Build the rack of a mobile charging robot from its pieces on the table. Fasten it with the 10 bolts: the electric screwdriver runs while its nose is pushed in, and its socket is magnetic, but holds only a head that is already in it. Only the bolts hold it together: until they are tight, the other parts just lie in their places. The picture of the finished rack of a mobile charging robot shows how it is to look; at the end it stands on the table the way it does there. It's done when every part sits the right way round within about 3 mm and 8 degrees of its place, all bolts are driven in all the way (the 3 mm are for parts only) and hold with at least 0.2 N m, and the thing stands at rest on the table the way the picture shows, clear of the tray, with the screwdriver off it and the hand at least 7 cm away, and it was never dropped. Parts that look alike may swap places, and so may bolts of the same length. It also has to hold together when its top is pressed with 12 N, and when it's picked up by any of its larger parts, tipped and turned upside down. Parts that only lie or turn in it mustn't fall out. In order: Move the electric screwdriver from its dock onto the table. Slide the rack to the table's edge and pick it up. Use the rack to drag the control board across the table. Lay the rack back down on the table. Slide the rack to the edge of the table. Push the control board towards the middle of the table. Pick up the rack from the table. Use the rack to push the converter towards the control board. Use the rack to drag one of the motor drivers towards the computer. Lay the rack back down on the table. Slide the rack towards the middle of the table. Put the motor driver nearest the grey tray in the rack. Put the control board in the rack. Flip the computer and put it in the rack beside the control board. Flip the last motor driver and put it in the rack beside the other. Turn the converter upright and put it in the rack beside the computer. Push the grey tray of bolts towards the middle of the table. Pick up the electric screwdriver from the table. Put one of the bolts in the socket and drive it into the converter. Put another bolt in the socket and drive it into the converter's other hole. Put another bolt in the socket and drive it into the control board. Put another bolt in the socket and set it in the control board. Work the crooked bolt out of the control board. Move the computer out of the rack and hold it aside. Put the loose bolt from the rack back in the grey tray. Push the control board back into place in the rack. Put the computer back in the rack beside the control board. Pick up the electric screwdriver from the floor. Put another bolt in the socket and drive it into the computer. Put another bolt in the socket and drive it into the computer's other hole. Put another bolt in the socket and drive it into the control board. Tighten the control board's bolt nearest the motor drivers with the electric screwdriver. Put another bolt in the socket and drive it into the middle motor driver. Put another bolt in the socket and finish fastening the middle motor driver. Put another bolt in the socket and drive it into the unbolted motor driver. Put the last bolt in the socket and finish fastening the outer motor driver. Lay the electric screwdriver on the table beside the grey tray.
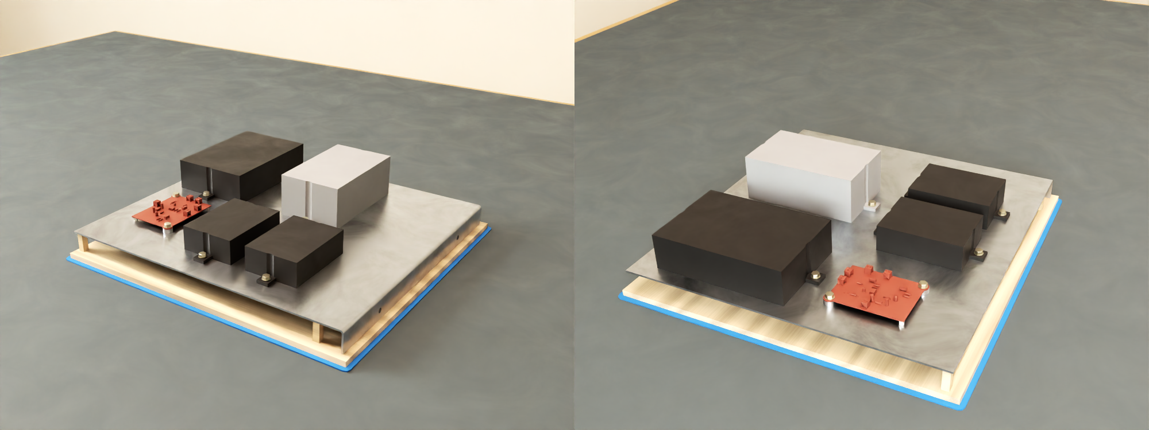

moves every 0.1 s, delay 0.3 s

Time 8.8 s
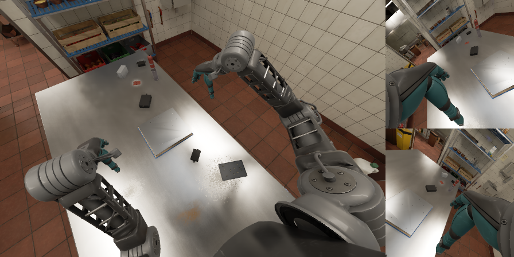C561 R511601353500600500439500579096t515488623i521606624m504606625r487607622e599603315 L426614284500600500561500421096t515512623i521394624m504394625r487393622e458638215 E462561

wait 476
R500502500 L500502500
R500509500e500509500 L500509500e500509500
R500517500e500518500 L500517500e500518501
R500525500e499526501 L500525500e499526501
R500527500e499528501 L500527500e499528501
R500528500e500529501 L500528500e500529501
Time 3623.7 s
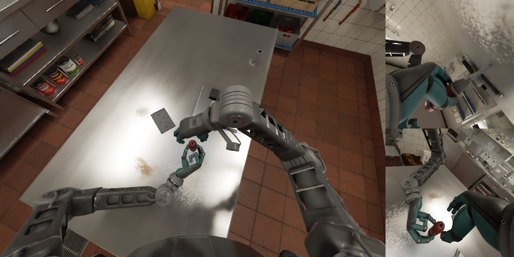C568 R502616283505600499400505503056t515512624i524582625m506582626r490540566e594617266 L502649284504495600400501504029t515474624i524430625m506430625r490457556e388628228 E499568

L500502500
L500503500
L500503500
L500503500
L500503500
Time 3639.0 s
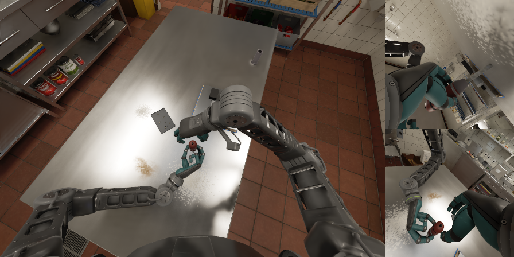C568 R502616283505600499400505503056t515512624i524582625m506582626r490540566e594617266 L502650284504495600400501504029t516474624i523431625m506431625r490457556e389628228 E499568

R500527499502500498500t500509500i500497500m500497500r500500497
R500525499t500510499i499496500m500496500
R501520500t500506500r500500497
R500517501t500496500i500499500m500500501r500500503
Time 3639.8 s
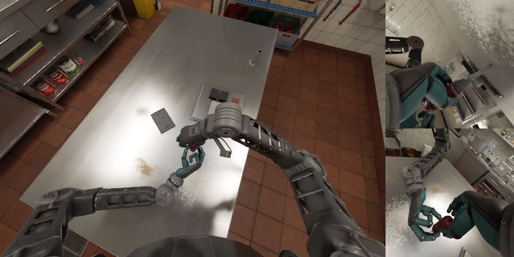C568 R502631283508600502400508503040t515522624i523577625m506577625r490540563e598622259 L502650284504495600400501504029t516474624i523431625m506431625r490457556e389628228 E499568

R501515500
R500509500
hold
hold
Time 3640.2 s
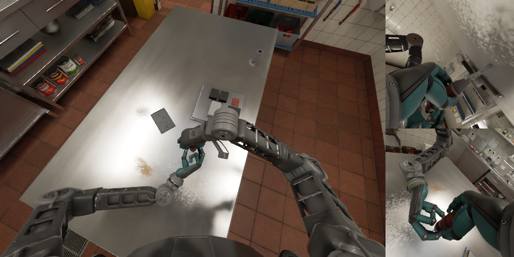C568 R502638283508600502400508503044t515517624i524576625m506577625r490540566e599624256 L502650284504495600400501504029t516474624i523431625m506431625r490457556e389628228 E499568

R500500500t500504500i500496500m500495500
Ri500495500
Rt500504500m500495500
Rt500504500i500496500m500495500
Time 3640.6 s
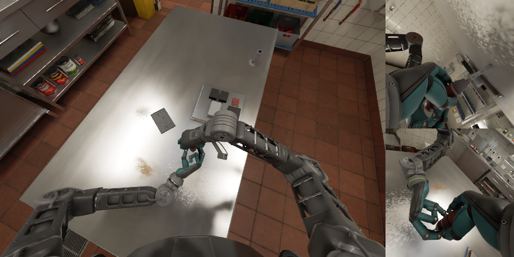C568 R502640283508600502400507503044t515517624i523576625m506576625r490540566e600625255 L502650284504495600400501504029t516474624i523431625m506431625r490457556e389628228 E499568

Ri500496500m500495500
Rt500503500i500496500m500497500
Rt500499500i500496500m500500499 L500500500
Ri500495500
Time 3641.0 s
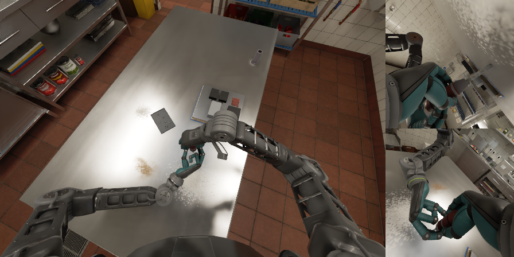C568 R502640283508600502400507503033t515522624i523570625m506570626r490540566e600625255 L502650284504495600400501504029t516474624i523431625m506431625r490457556e389628228 E499568

Rt500503500i500499500m500497499
Rt500508499i500498499m500494499r500501498
Rt500511498i499496499m500493499r500500497 Li500508498
Rr500500497
Ri499495499m500493498r500500497
Rr500500497
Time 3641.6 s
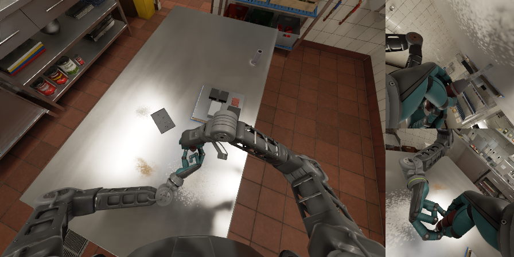C568 R502640283508600502400507503030t515523624i524567625m506569625r490541565e600625255 L502650284504495600400501504029t515474624i523431625m506430625r490457556e389628228 E499568

Rr500500497
Rr500501497
Rr500501497
hold
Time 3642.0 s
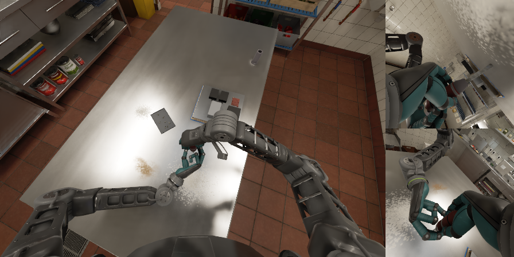C568 R502640283507600502400507503029t515524624i523566625m506568626r490540561e600625255 L502650284504495600400501504029t515474624i524431625m506430625r490457556e389628228 E499568

Rr500501498 Lt501487497i499506498m499507498
Lt500494499i500503499m500503499
Rr500501499 Lt500501500i500499500m500499500
Rr500501499 Lt500503500i500497500m500497500
Rt501510498 Lt500503500m500497500
hold
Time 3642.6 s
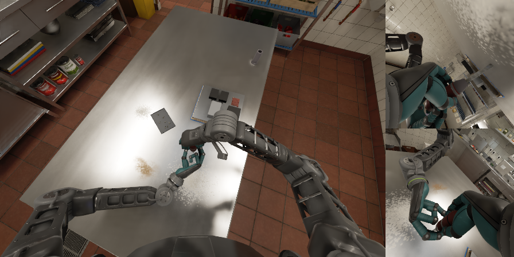C568 R502640283507600502400507503029t515524624i523566625m506568626r490542557e600625255 L502650284504495600400501504030t515475624i524430625m506430625r490457556e389628228 E499568

Lt500504500i500497500m500497500
Lt500506500i500495500m500496500r500502505
Lr500503506
Ri500496499 Lr500503507
L500501500r500501505
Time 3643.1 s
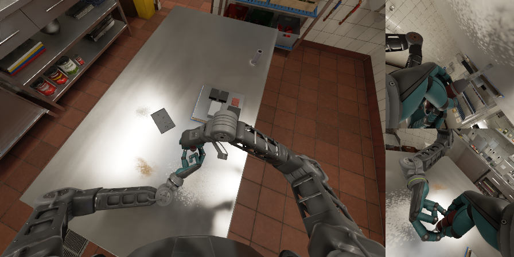C568 R502640283507600502400507503029t515523624i523566625m506568625r490543556e600625255 L502650284504495600400501504037t515478624i524427625m506426625r490457556e389628228 E499568

Rt500510498 L500506499r500500504
L500512498
L500515497497500501500
L500514498493500501500
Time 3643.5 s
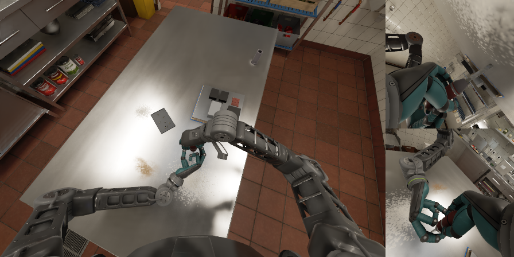C568 R502640283507600502400507503029t516523624i524566625m506568625r490543556e600625255 L502650284504495600400501504045t515483624i524422625m506423625r490460563e389628228 E499568

L500513500488499501500
L499513502485499501500
L499511501486500501500
L499508501489500500500
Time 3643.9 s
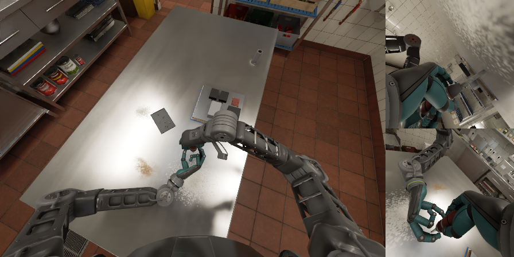C568 R502640283508600502400507503029t515523624i524566625m506568625r490543556e600625255 L502655283504500600400500504046t515483624i524422625m506423625r490460566e389629227 E499568

L500505500493500500500
hold
hold
hold
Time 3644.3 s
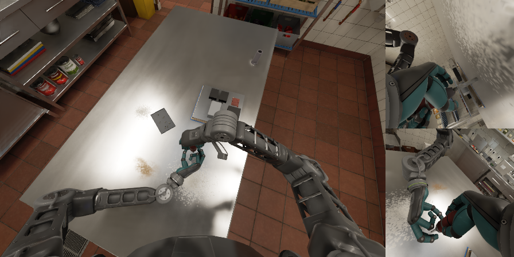C568 R502640283507600502400507503029t515523624i524566625m506568625r490543556e600625255 L502661283503518598400500503046t515483624i524422625m506423625r490460566e389629227 E499568

Ri499497499
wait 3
Lt500495500i499505500m500505500
hold
hold
Lt500496500
Lt500491499i500503500m500503499r500499498
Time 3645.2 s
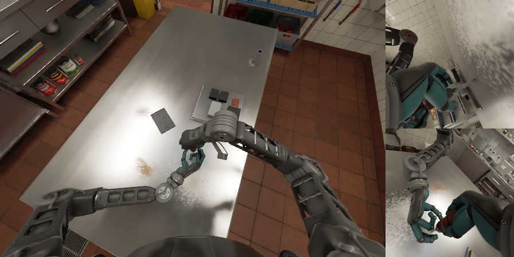C568 R502640283507600502400507503029t515523624i524566625m506568625r490543556e600625255 L502661283503521598400500503044t515483624i524423625m506424625r490460566e389628227 E499568

Lt501486497i500506499m500506498r500500497
Rm499493497 Lt501490498r500500497
Lt501491498i500506499m500506499r500500497
Lt500494499r500500497
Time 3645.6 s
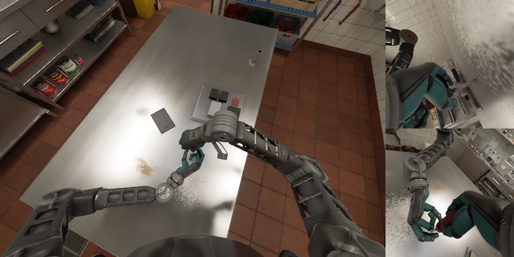C568 R502640283508600502400507503029t515523624i524566625m506568625r490543556e600625255 L502661283503521598400500503033t515476624i523428625m506428625r490460565e389628227 E499568

Rm500493498 Lt500493499i500505500m499507499r500500497
Lt500493498m499508498r500500497
Lt500492498i499504500m499509498r500499497
Lt500491497i499503499
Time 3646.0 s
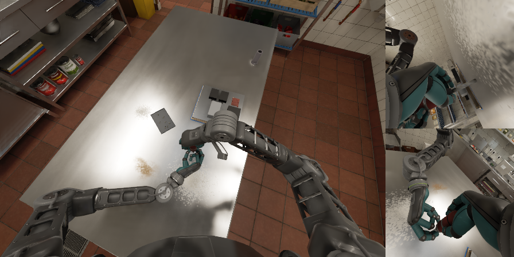C568 R502640283508600502400507503029t515523624i524566625m506568625r490543556e600625255 L502661283503521598400500503018t516466622i523435624m507431624r490460561e389628227 E499568

Lm500510497r500499498
Lt501490497i500503499m500510497r500499499
hold
Lr500499499
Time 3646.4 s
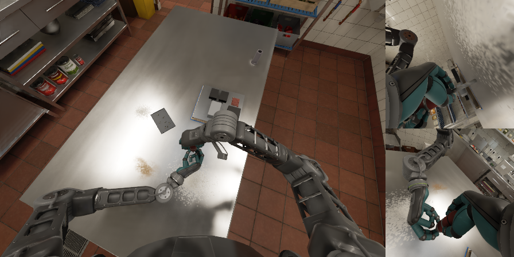C568 R502640283508600502400507503029t515523624i524566625m506568625r490543556e600625255 L502661283503521598400500503015t516466623i523439624m506432625r490459557e389628227 E499568

Lt500490497m500510497
hold
Lm499511497
hold
Rt501510498
Lm500511496
Lt500489497
hold
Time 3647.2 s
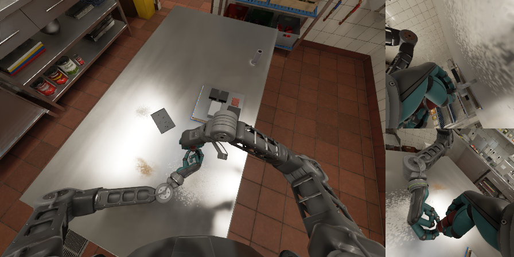C568 R502640283508600502400507503029t515524624i523566625m506568625r490543556e600625255 L502661283503521598400500503015t516466623i523439624m506433626r490457556e389628227 E499568

Li500501500
hold
Lm499512496
hold
Rm500492497 Li500502500
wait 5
Rt502510498
hold
hold
Lm500513495
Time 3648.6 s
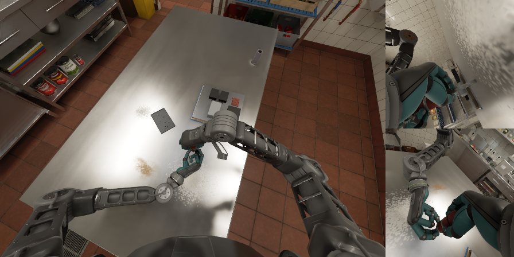C568 R502640283508600502400507503029t515523624i523566625m506568625r490543556e600625255 L502661283503521598400500503014t516466623i524440624m506433626r490457556e389628227 E499568

hold
hold
hold
hold
hold
Lt501488496
Rt501510498
hold
Li499500500
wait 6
Rt500511498
hold
hold
Li500501500m499513495
hold
hold
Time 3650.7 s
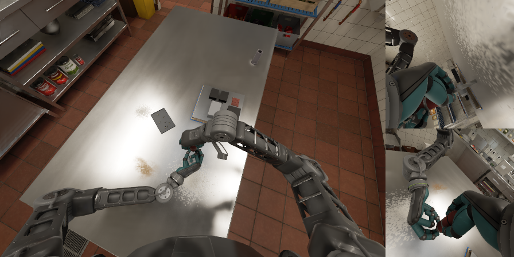C568 R502640283508600502400507503029t515524624i524566625m506568625r490543556e600625255 L502661283503521598400500503014t516466623i523440625m507433625r490457556e389628228 E499568

hold
hold
hold
hold
Lm499514494
hold
hold
hold
hold
hold
hold
hold
hold
Rt501510498
hold
hold
hold
hold
hold
hold
hold
hold
hold
hold
hold
hold
Rt501511498
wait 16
Li501500500
hold
hold
Li499500500
Rt501510498i500497500m500493498 Lt500489497i499504498m499513495
Rt500504499i500499500m500497499 Li499503499
Rt500499500i500501500m500501500
Rt500497500i500502500m500502500
Ri500502500m500502500
Lt500488496i500501499
hold
R500503500 L500499501
R501507501
R501509501
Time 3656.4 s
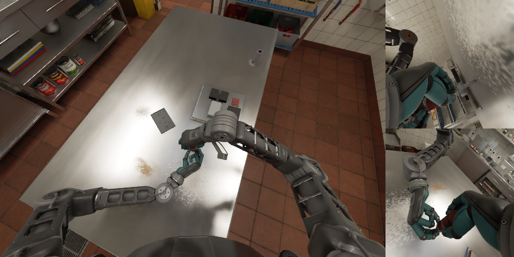C568 R502640283508600502400507503034t515521624i524569626m506572625r490543556e600625255 L502661283503521598400500503014t516466624i523441624m506433625r490457556e389628227 E499568

R500510500m500499499
R500510500
R500510501
R501509501 Li499501500
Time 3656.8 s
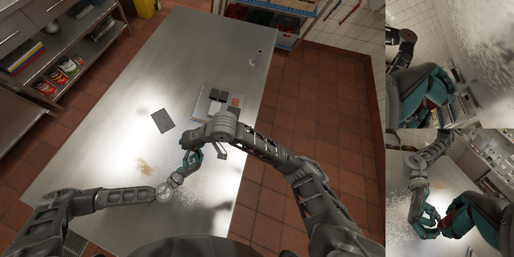C568 R502642284508600502400507503035t515521624i524569626m506572625r490543556e600625254 L502661283503521598400500503014t516466623i524441624m506433625r490457556e389628228 E499568

R501509500i499500499
R500506500
R500503500 Li500501500
hold
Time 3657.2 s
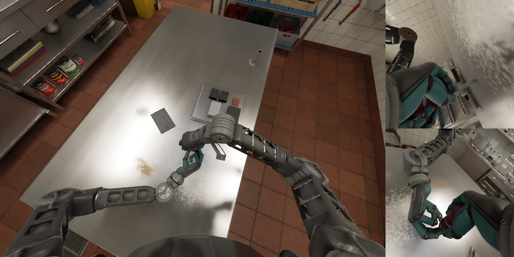C568 R502646284508600502400507503035t515521624i524569626m506572625r490543556e601626253 L502661283503521598400500503014t516466623i523440624m506433625r490457556e389628228 E499568

Rm500498500 Lt499488496
hold
Rm500498501
Ri501500501
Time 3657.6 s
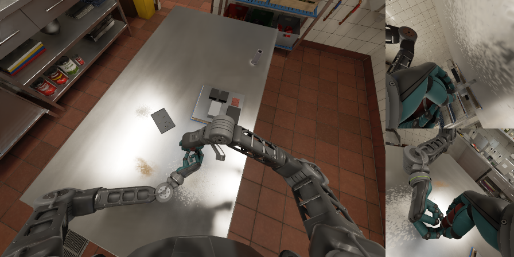C568 R502648284507600502400507503035t515521624i523570625m506572625r490543556e601627252 L502661283503521598400500503014t517466623i523440624m506433625r490457556e389628228 E499568

Lt498488496
R500501501
hold
R500502500m500498499
R501502500
R501502500
R501502500 Li500501500
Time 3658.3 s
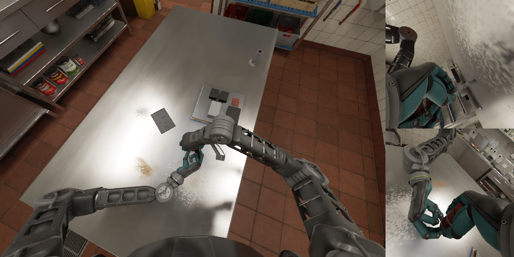C568 R502648284507600502400507503035t515521624i524570626m506572626r490543556e601627252 L502661283503521598400500503014t516466623i523440624m506433625r490457556e389628228 E499568

R500503500
R500500500 L500500500i500501500
Li500500499
hold
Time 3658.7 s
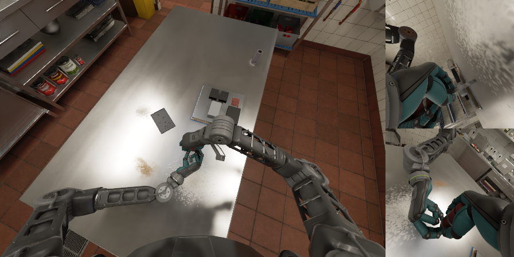C568 R502649284507600502400507503035t515521624i524570626m506571625r490543556e601627252 L502661283503521598400500503014t516466623i523440625m506433625r490457556e389628228 E499568

Rm499499499 Lt498487496i500499500
Li500500501
hold
Lt499489496i499504499m500512496
hold
Rm501498500 Lt498488496i499502499m500513495
Lm499513495
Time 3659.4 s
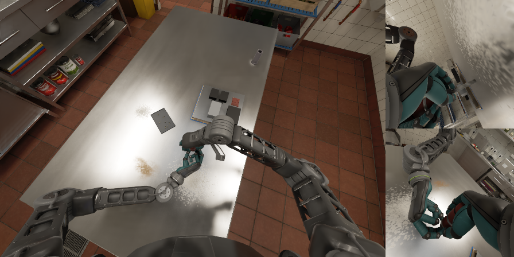C568 R502649284508600502400507503035t515521624i524570626m505572625r490543556e601627252 L502661283503521598400500503014t516466623i523440625m506433625r490457556e389628228 E499568

hold
hold
hold
hold
Rm500499500 Li500501500
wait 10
Rm500498499
hold
hold
hold
Li500500499
hold
Lt497487495
Rm499499500
Li500500501
hold
hold
Li500501500
Rm501499500
hold
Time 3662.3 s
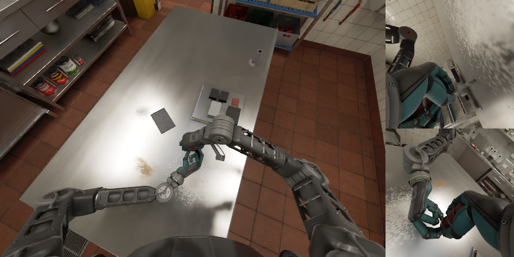C568 R502649284508600502400507503035t515521624i524570626m505571625r490543556e601627252 L502661283503521598400500503014t516465623i523440625m506433626r490457556e389628228 E499568

hold
hold
hold
hold
hold
hold
hold
hold
hold
hold
Rm500499499
hold
hold
hold
hold
hold
Rm499498500
hold
hold
hold
hold
Rm501499500
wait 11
Rm499499500
hold
hold
hold
hold
hold
Rm501499499
hold
hold
hold
Rm500499500
hold
hold
R500500500501500500500t500501500
R500500500503500499500m500498500
R500500500504500499500 Lt498487495
R499500501505501499500
